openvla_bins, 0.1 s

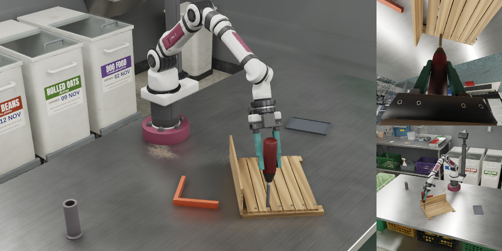R 220 104 1514, 12 99 0, 98 -11 16, 37. Camera 952, -3 -89 -45

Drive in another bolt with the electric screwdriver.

128 129 128 128 128 127 0
